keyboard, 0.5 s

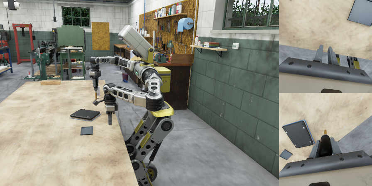R -356 433 1717, 0 100 0, 31 0 95, 33. L -165 523 1172, -1 100 0, -20 0 98, 17. Base. Camera 1395, 1 28 96, 100 -2 0

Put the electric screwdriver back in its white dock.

R> a16 r14 w110 x10
